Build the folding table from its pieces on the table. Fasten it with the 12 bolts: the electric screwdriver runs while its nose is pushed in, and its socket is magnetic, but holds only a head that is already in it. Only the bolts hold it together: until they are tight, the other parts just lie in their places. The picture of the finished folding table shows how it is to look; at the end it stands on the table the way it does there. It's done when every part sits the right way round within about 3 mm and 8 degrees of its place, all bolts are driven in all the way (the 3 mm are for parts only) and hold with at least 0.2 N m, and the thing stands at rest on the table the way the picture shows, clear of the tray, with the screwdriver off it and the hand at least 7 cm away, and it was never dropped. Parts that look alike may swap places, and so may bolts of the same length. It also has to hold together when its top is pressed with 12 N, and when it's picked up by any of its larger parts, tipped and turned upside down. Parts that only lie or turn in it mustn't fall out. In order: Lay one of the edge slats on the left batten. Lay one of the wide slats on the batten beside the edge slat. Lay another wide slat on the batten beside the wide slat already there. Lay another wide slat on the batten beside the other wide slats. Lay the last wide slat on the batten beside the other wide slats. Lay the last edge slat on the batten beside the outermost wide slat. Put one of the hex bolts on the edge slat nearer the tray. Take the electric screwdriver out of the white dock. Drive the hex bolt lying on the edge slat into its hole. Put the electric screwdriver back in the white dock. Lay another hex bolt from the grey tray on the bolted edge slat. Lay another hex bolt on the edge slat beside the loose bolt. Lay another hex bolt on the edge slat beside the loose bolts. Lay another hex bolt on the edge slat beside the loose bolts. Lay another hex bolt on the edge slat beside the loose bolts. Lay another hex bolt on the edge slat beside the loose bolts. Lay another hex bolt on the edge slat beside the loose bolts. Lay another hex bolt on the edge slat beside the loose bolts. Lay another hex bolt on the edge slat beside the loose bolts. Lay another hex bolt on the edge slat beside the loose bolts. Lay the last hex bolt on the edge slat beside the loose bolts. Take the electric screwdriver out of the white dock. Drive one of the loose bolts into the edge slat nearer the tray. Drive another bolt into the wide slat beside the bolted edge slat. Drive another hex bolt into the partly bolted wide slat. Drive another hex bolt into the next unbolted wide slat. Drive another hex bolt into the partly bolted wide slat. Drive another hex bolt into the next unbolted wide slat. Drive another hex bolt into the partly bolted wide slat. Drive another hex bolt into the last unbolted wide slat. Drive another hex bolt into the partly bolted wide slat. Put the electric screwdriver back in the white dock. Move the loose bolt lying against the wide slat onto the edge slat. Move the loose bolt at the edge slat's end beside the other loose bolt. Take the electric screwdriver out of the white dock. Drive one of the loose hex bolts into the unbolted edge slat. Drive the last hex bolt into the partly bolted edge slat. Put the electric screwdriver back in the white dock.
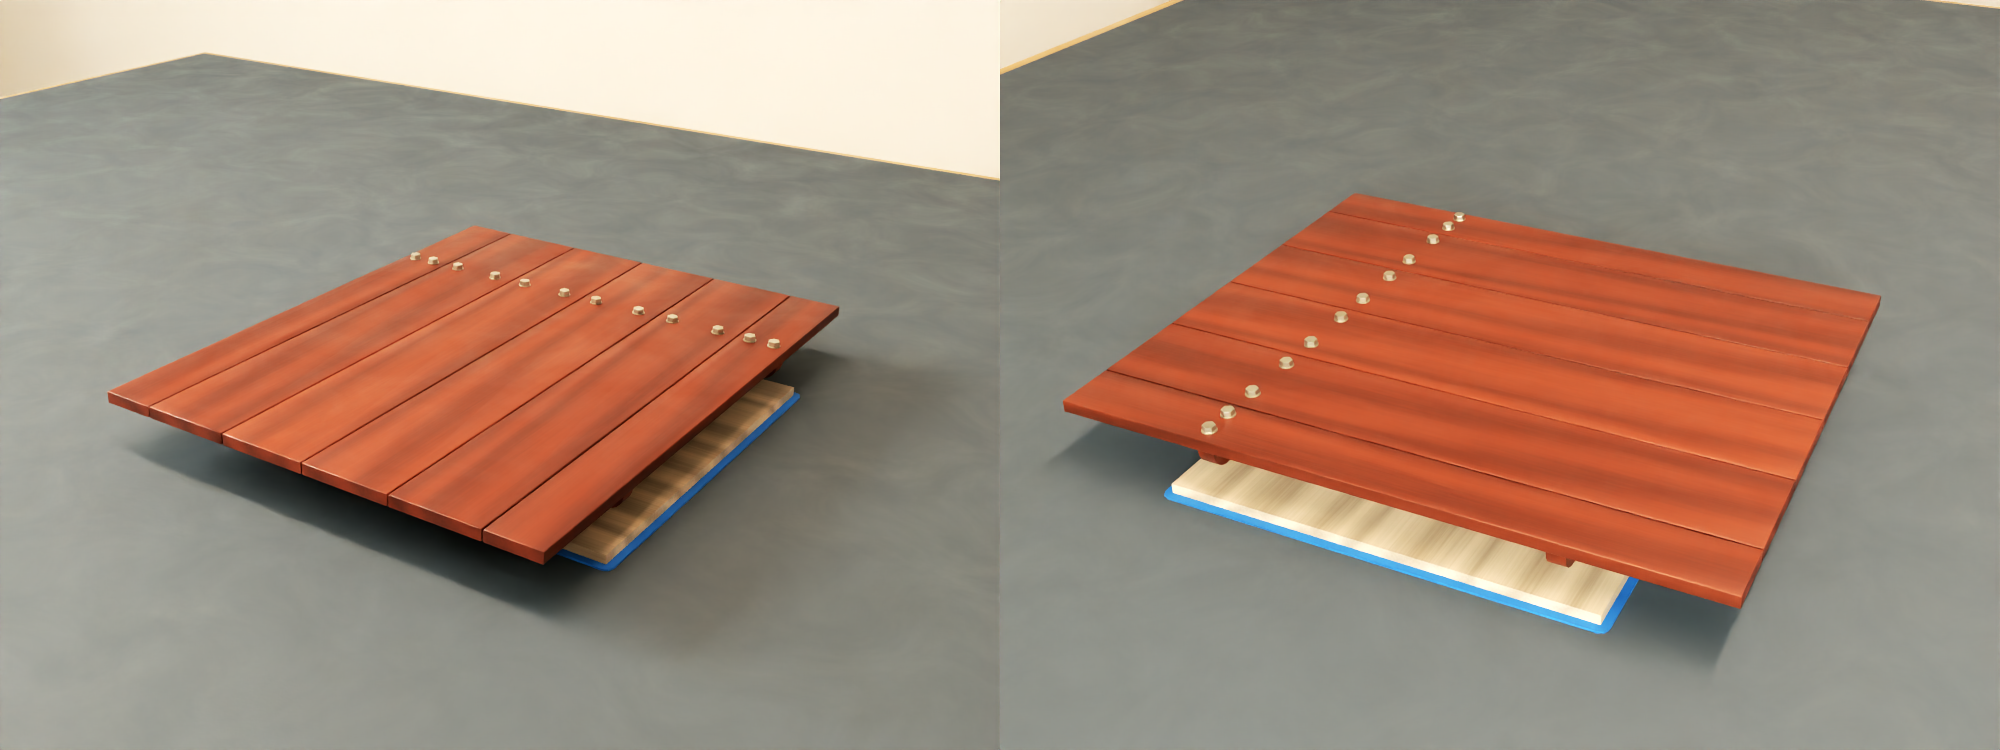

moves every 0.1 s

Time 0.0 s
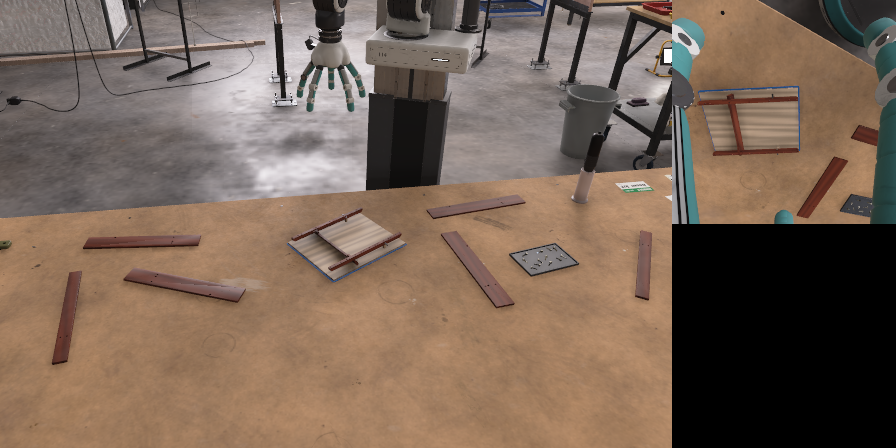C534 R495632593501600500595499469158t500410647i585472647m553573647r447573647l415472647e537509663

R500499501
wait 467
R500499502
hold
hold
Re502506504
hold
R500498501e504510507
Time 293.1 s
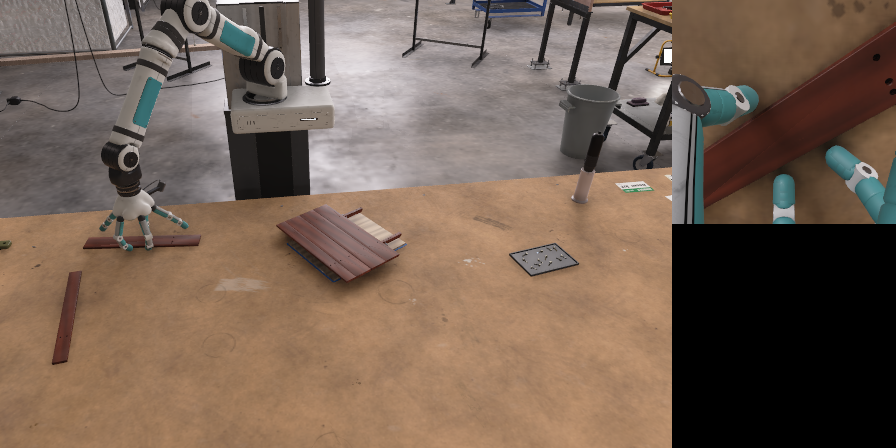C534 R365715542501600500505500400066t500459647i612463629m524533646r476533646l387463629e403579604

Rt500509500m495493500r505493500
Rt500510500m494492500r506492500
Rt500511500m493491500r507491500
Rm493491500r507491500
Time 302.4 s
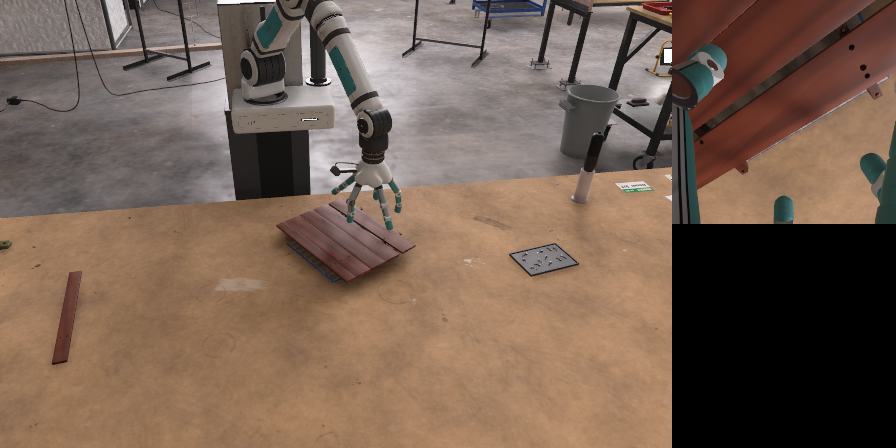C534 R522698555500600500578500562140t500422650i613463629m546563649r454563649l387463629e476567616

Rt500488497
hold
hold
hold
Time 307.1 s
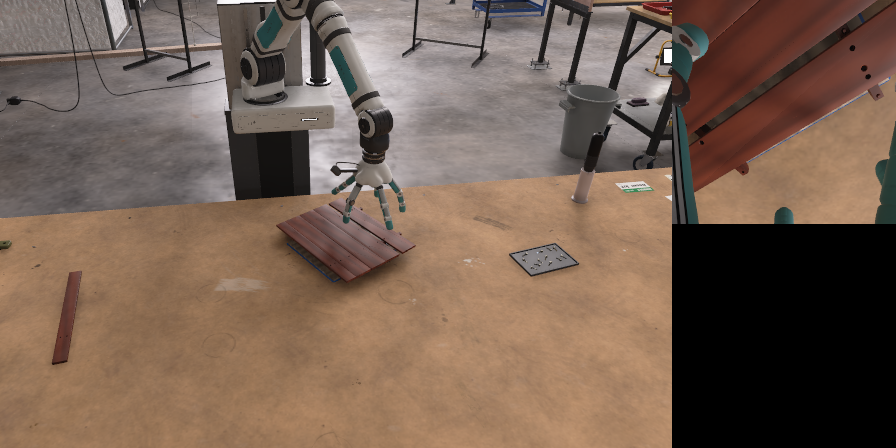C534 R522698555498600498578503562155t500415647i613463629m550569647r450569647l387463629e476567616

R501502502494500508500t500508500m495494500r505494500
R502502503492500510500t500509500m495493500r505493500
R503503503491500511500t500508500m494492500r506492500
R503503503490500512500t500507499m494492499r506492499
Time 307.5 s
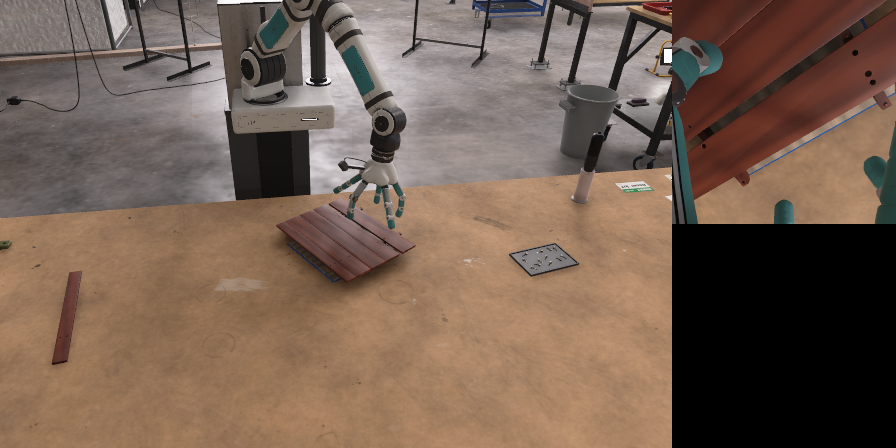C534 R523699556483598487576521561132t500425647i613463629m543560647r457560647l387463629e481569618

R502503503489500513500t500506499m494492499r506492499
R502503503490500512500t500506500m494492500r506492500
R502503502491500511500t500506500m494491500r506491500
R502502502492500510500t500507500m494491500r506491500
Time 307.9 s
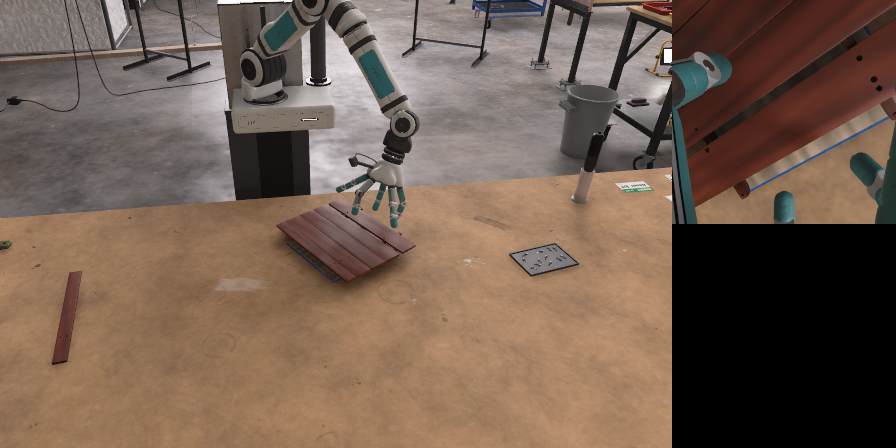C534 R524701556467591474571542557110t500433646i613463629m536549647r464550647l387463629e489572620

R501501502493500508500t500508500m493491500r507491500
R501500501495500505500t500508500m497496500r503496500
R499499501t500508500m497496500r503496500
Rt500508500r502497500
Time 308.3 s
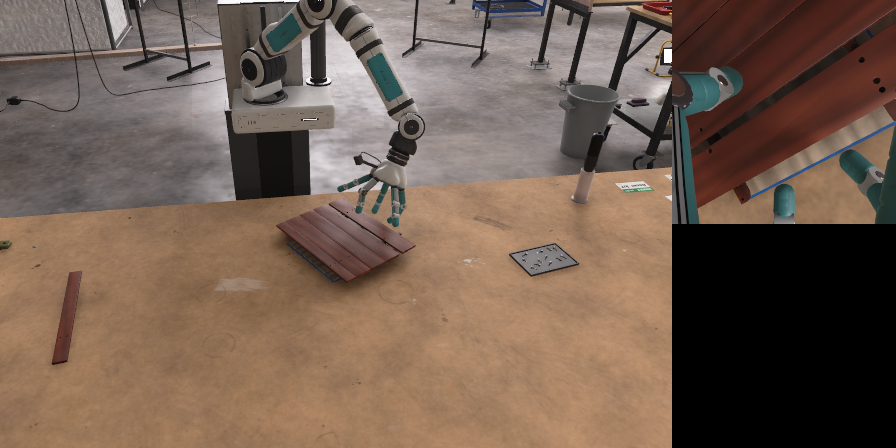C534 R524701556461587469568550554092t500444646i613463629m531543647r469543647l387463629e492575621

Rt500505500
Rt500505500m498496500r502496500
Rt500505500m497496500r503496500
Rt500505500m497496500r503496500
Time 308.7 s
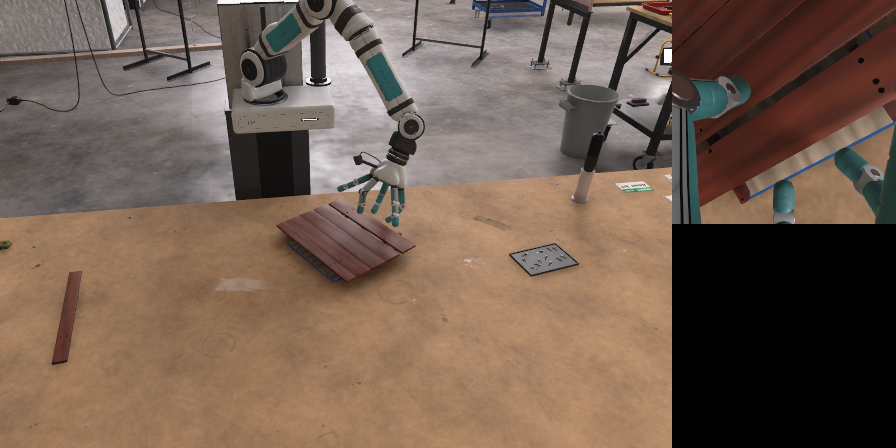C534 R524701556461587469568550554081t500451646i613463629m529539647r472539647l387463629e492575621

Rt500504500m497496500r503496500
Rt500501500m499500500r500499500
Rt500504499i499501501m498497499r502497499l502501501
Rt500507499i496501503m496495499r504495499l505502504
Rt500509498i493502506m495493498r505493498l506502505
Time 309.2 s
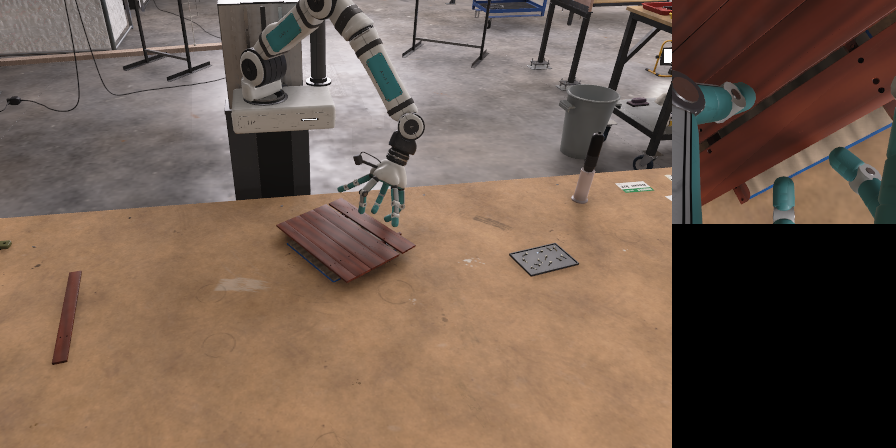C534 R524701556461587469568550554071t500456646i610464632m525535646r475535646l390464631e492575621

Rt500507499i493502506m496494497r505494497l506502505
Rt500506499i495502504m496495497r504495496l506502505
Rt500504499i497501502l506502505
Rt500503499i498501502m498498498r501498498l506502504
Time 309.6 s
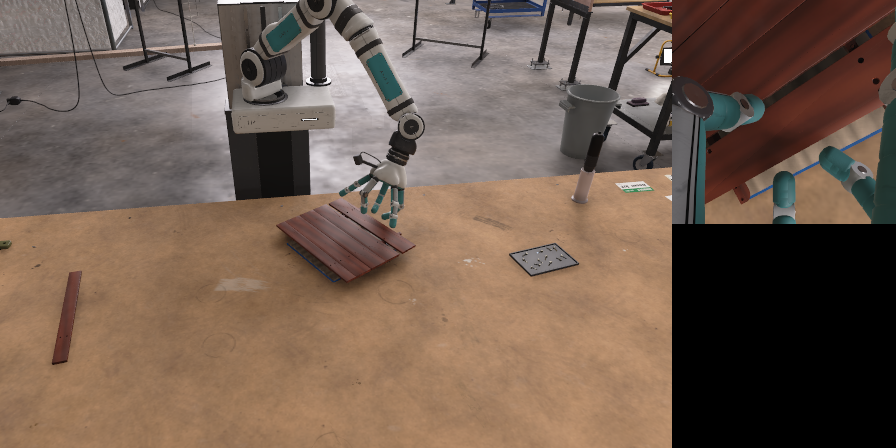C534 R524701556461587469568550554054t500465644i601467639m521529643r480528642l397467637e492575621

Rt500502499i497501502r501499499l506502504
Rt500501499m500499499l507502504
Rt500501499i499500500m500499499r500499499l507502504
Rl507502504
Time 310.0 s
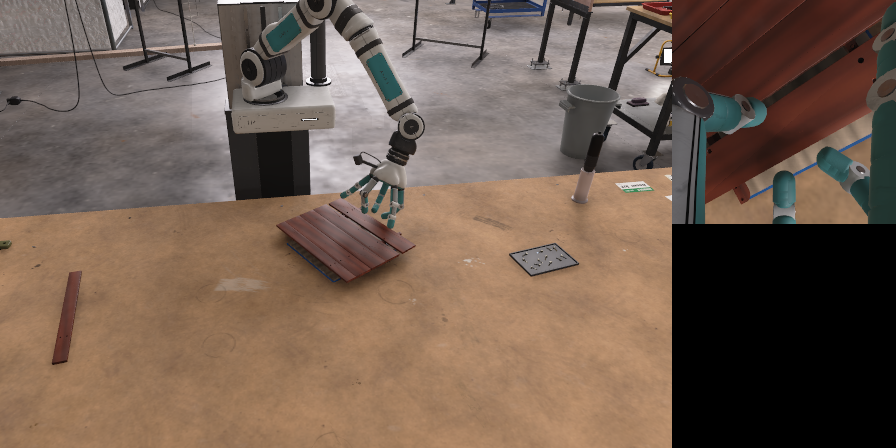C534 R524701556461587469568550554050t500467643i596469643m520527641r481527641l405469642e492575621

Rt500500499l506502503
Rt500500499i504499497m500500499r500500499
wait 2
Rt500500499
Rt500495498i513496491m503504500r497505500l488496494
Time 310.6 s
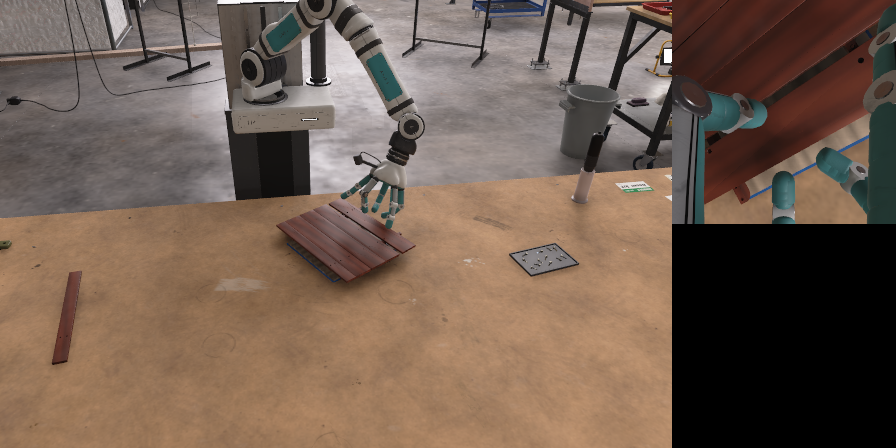C534 R524701556461587469568550554049t500467641i595469643m519527640r481526640l410471645e492575621

Rt500498495i518494486m502503498r498503498l477493484
Rt500502492m500500495r500500495
Rm499498495r502498495
Rm498497495r502497495
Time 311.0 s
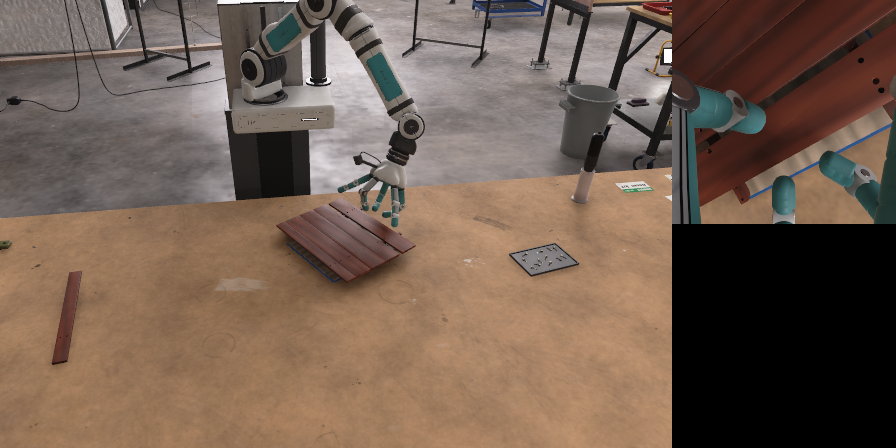C534 R524701556461587469568550554051t500467634i611464631m520527636r480527635l389464630e492575621

Rt500500502i501500499m499500500r501500500l499499500
Rt500502502i498501502m498498500r502498500l502500502
Rt500505499i494502505m497496499r503496499l506502505
Ri494502505l506502505
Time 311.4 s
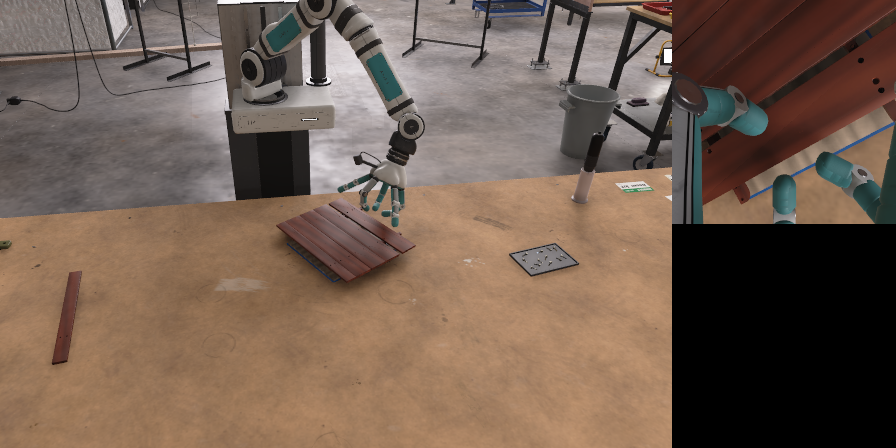C534 R524701556461587469568550554045t500470634i610464632m518525634r482525634l390464631e492575621

Rt500497500i501500499m501501499r499501499l497499498
Rt500497500i505498495m502502499
Rt500499499m500500499r500500499
Rt500500499m499498499r501498499
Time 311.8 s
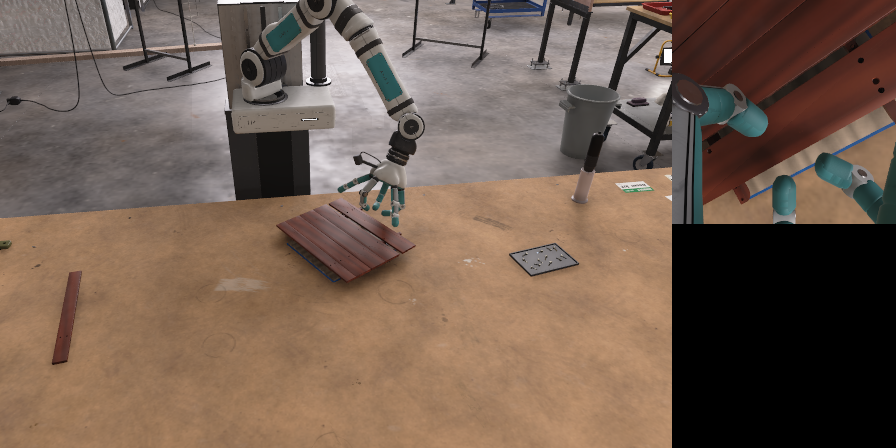C534 R524701556461587469568550554045t500469633i611464630m518525633r482525633l387463629e492575621

Rt500502499i499501501m497496498r503496498l502501502
Rt500503499i496502504m497495498r503496498l506502505
Rt500504498i494502505m497496498r503496498l506502505
Rt500503498i494502505l506502505
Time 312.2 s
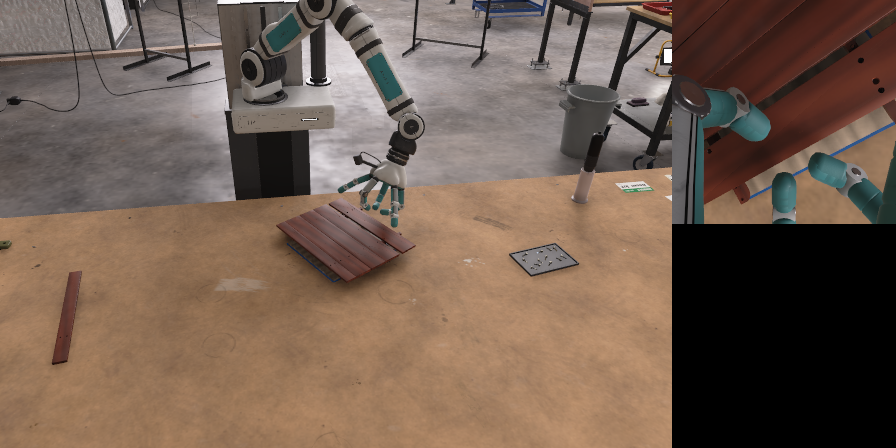C534 R524701556461587469568550554036t500472632i609465633m515520631r485520631l392465633e492575621

Rt500499501i504498496m502503502r498503502l495498496
Ri506498495m503504502
hold
hold
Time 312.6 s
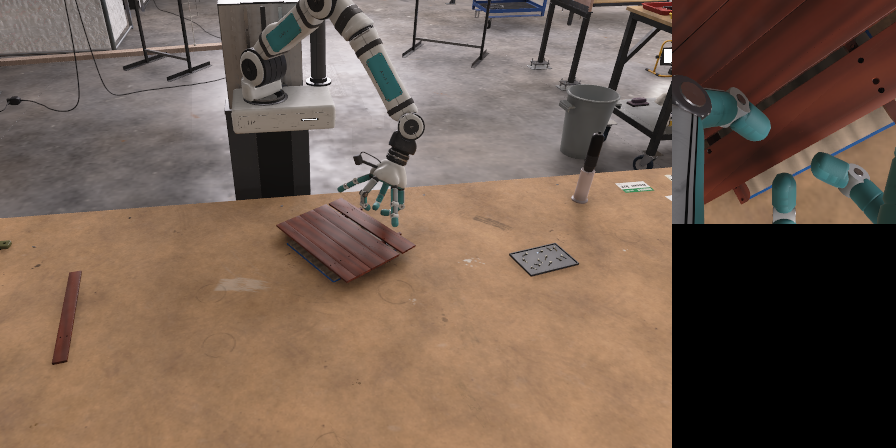C534 R524701556461587469568550554041t500471632i612463629m517523632r484523632l388463630e492575621

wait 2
R499500501
R499506501
R499513501
R499518501
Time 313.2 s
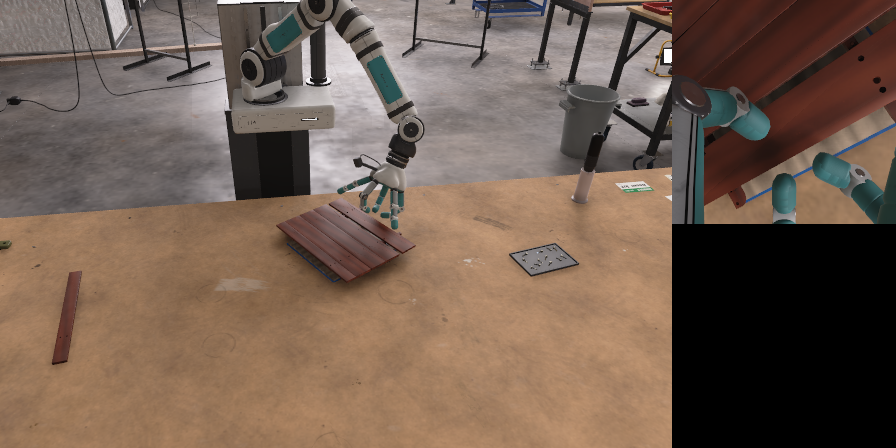C534 R524704557461587469568550554041t500471633i613463629m517523632r483523633l388463630e493576621

R499520501
R497517499
R495512497
R492506495
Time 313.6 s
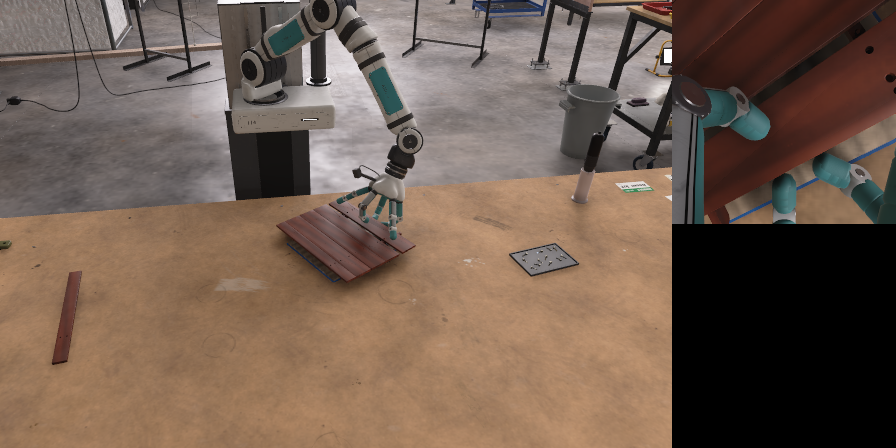C534 R523712556461587469568550554041t500471633i613463629m517523632r483523633l388463630e495581618

R491502494
R491499494
R491497495
R494494497
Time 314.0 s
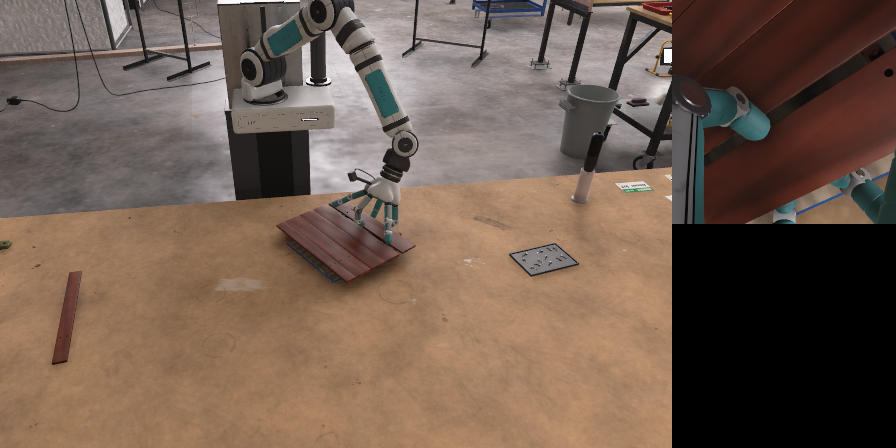C534 R520712553461587469568550554041t500471632i613463629m517523632r483523633l388463630e494580616

R497491498
R498489499
R497489499
R496489498
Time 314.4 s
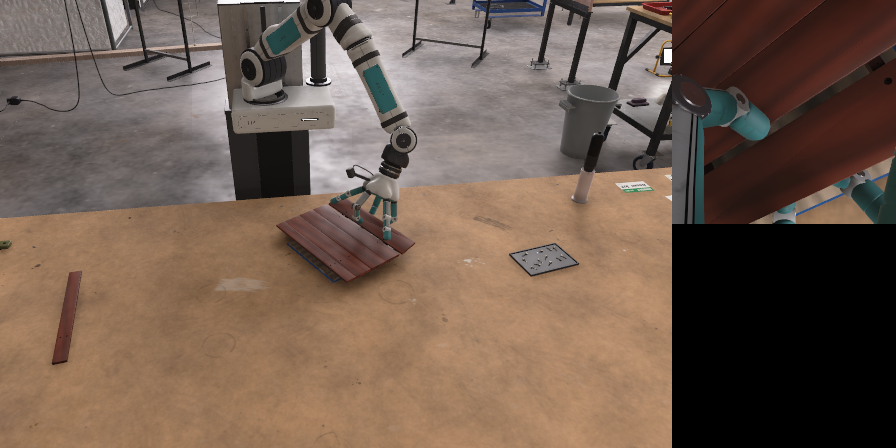C534 R519709552461587469568550554042t500471632i613463629m517523632r483523633l388463630e492578617

R495490498
hold
hold
hold
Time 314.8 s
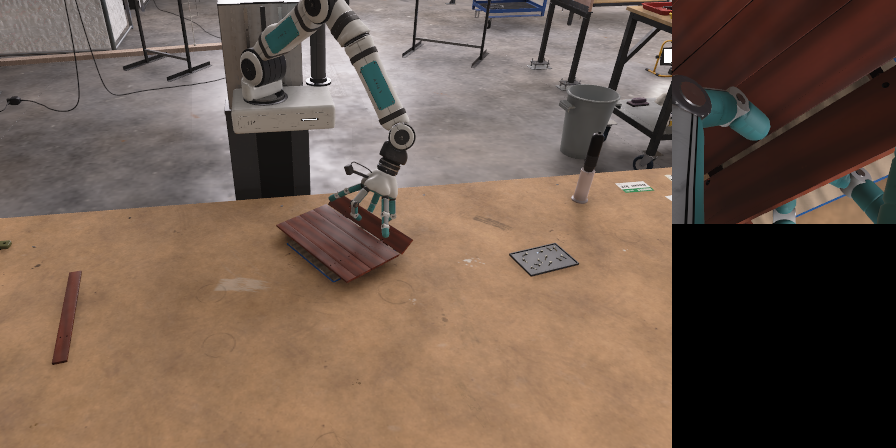C534 R518706552461587469568550554042t500471632i613463629m517523632r483523633l388463630e491577617

hold
hold
Rt500502500m499499500r501498500l499500499
Rt500505500m497496500r503496500
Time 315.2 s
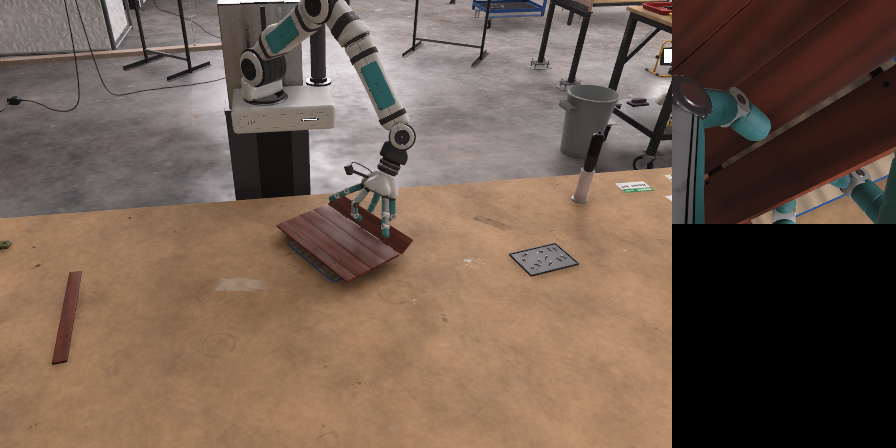C534 R518706552461587469568550554040t500472632i613463629m517523632r484523633l389464630e491577617

R500498501t500505500r503496500
R500498502t500505500m497496500r503496500
R500498502t500504500m497496500r503496500
R500498502t500504500m497496500r503496500
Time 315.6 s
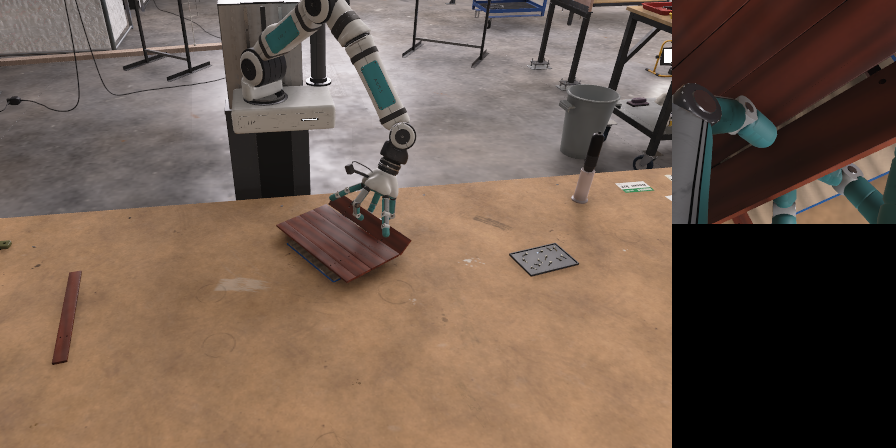C534 R518706552461587469568550554028t500479632i613463629m513518633r487518633l389464631e491577618

R501498501t500504500m497496500r503495500
Rt500504500m497496500r503495500
R500499501t500504500m497496499r503495499
Rt500504500m497496500r504495499
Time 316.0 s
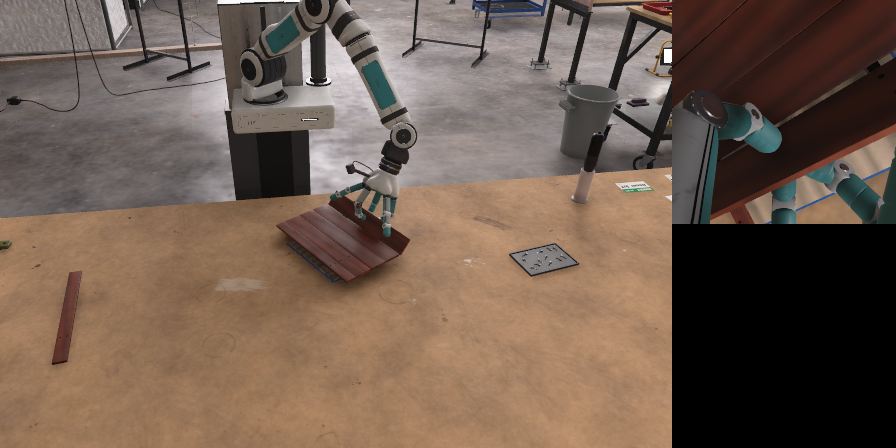C534 R519706552461587469568550554016t500484632i613463629m510514632r491513633l389464631e491577618

R499499502t500505500m497496500r504495499
Rt500505500m497496500r503496500
Rt500505500m497496500r503496500
Rt500505500m497496500r503496500
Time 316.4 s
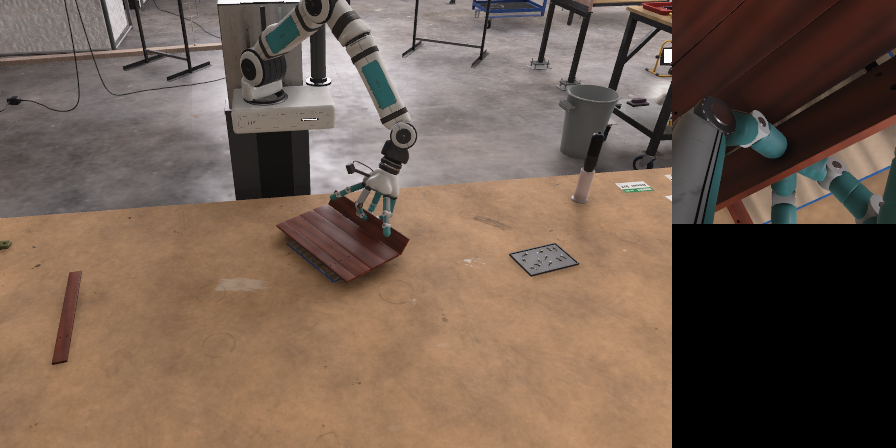C534 R519706552461587469568550554006t500489633i613463629m507509634r494508634l389464631e491577618

Rt500499500m496495499r500500499
Rt500501499m498499498r502498498
R499499500t500504497i498501502m497497496r503496496l499500499
Rt500506496i494502505m497497496r504495496l503501502
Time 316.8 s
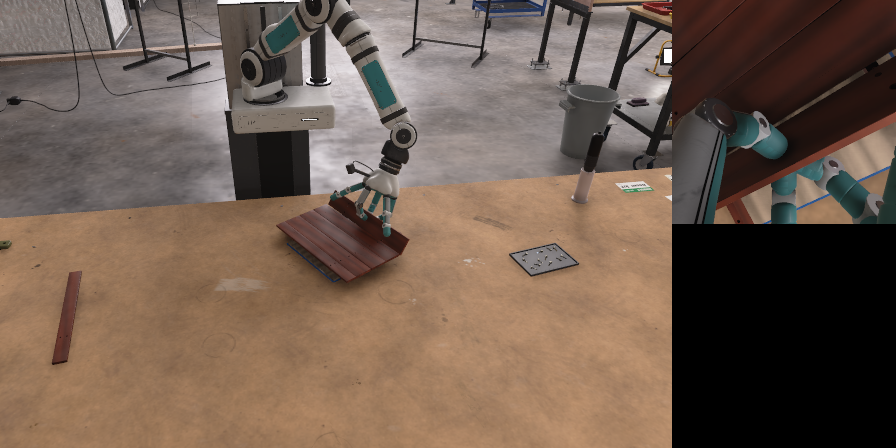C534 R519706552461587469568550554004t500490633i612464630m506508633r494508633l390464632e491577618

Rt500507496m497496496r504494496l506502505
Ri494502505l506502505
Ri494502505l504501503
R499494501i494502505m496495495l502501502
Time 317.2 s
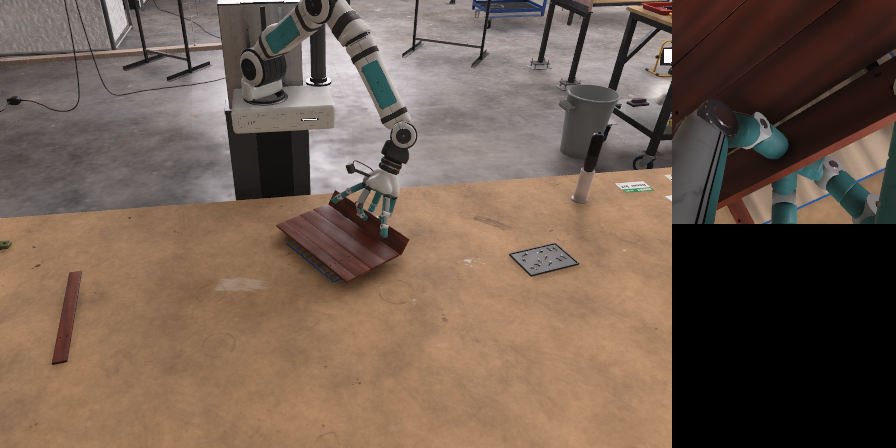C534 R519706552461587469568550554004t500490633i604466636m506508633r494508633l399467639e491577618

R499486501i494502504
R499481501499504497500i494502504l501500500
R498482501498511493500i493502504
R497487500497518489500i493502504l502500501
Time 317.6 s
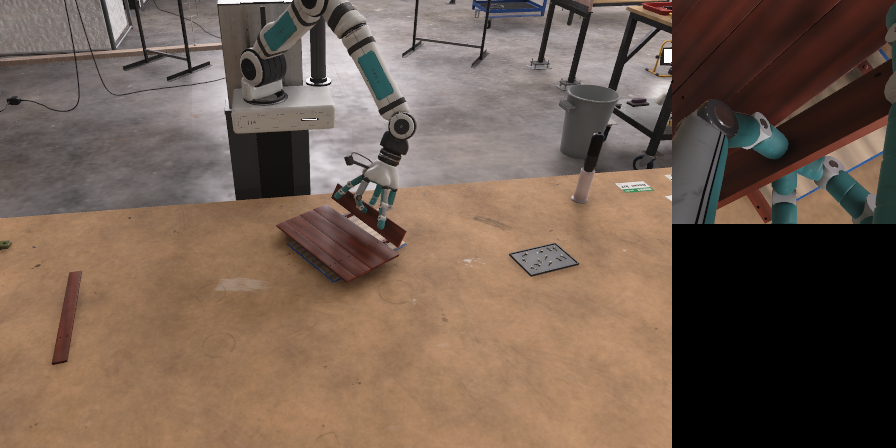C534 R518699552464589471576546545004t500490633i596469641m506508633r494508633l401468640e488573620

R497491499497523486500i494502503l505502503
R497493499497526485500i495502503
R498493499497528485500t500506495i496501502
R498493500498528486500l503501502
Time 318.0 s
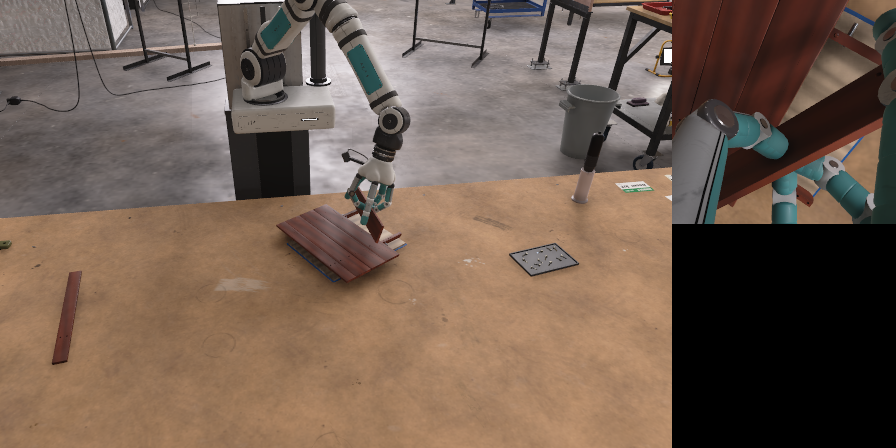C534 R518697552474594479595528509004t500490633i590471645m506508633r495508633l405470643e483569619

R498493499499528486500l503501501
R498493499500529487500
R497493500501529488500m496496496
R497493500502529488500l503501501
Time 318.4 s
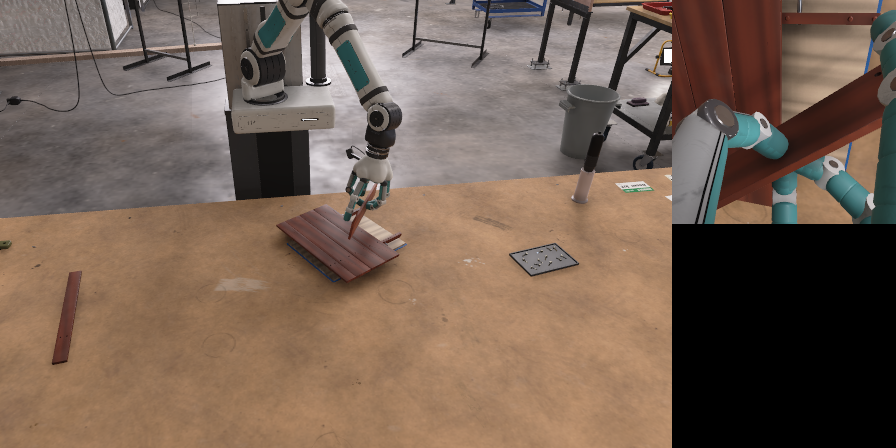C534 R518694552485598489594511468004t500490633i590471645m506508634r495508633l409471644e478567619

R497494499502529489500
R497494499503529490500
R497494499503530491500
R497495499502530493500r503493495
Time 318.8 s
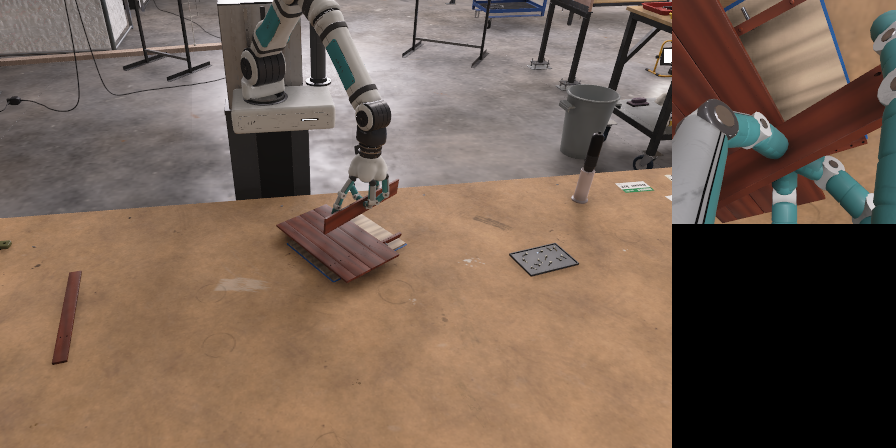C534 R517692551496600497572501430003t500490633i590471645m506508634r495508633l411471645e474565617

R498497500500530497500
R498499500497531500500
R498502500494530503500
R498503500492529505500
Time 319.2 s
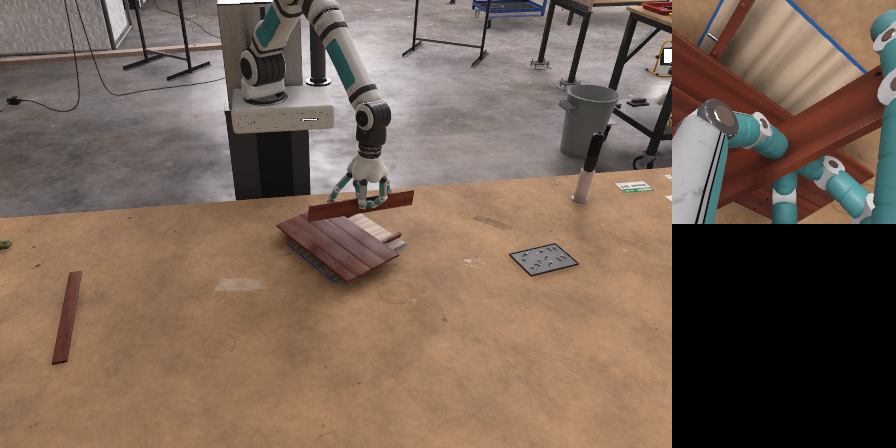C534 R517693551493600494535497406003t500490633i590471645m506508634r495508633l411471645e474565617

R499504501491529505500
R499504501489530505500
R499504500488530504500
R499504500488529503500
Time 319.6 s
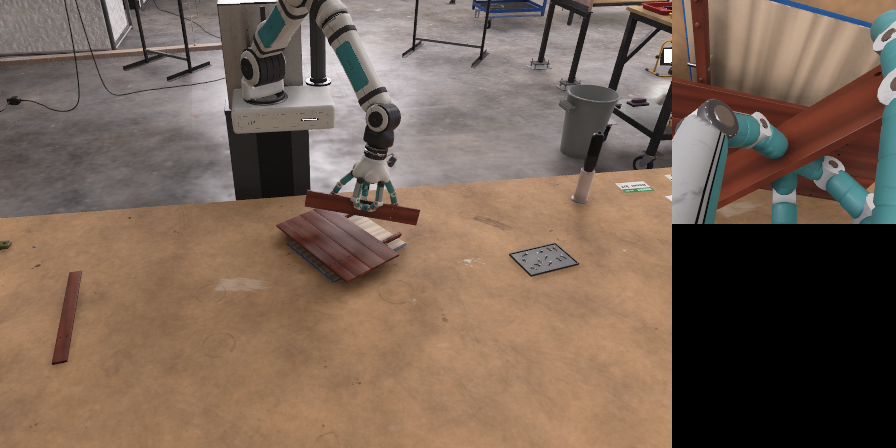C534 R517695550481597484493483402003t500490633i590471645m506508634r495508633l411471645e478567618

R499504501487529502500
R499503501486529502500
R499503501486528501500
R499504501485527500500
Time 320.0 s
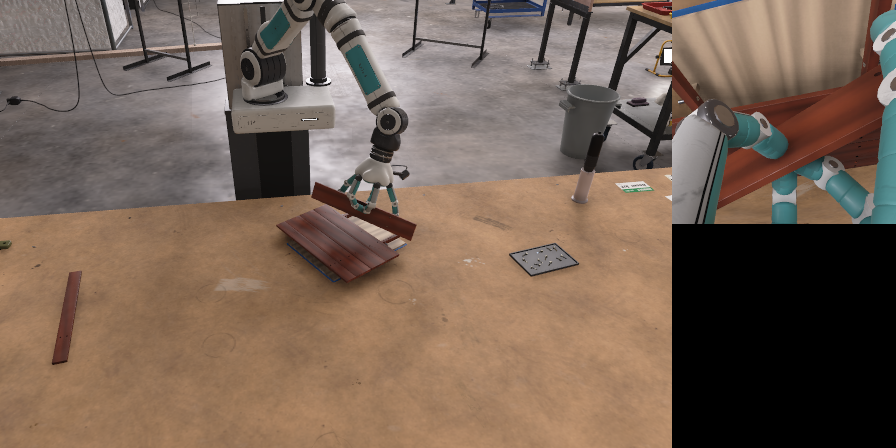C534 R516697550470592476455464418003t500490633i590471645m506508634r495508633l411471645e482569619

R499504501484526500500
R499504501486522500500
R499505500489517499500r502493495
R499507500493511499500
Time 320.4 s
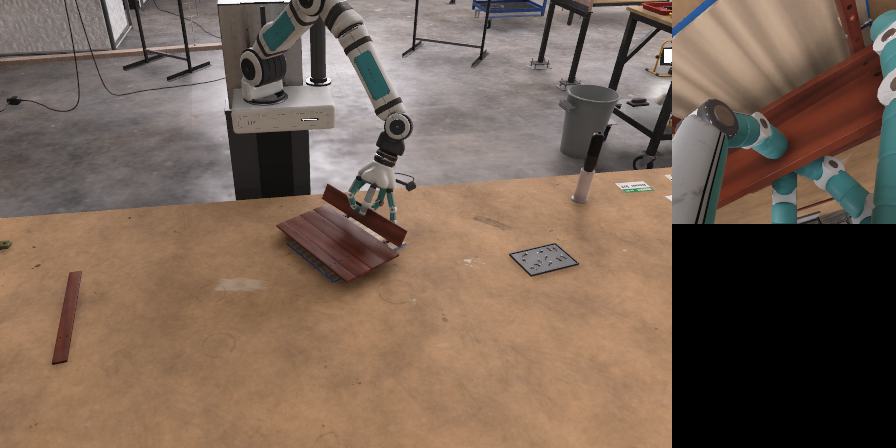C534 R516699550463588470434452443003t500490633i590471645m506508633r495508633l411471645e487572619

R499509501496505500500
R498510502m496497496
R498510501
R498507501
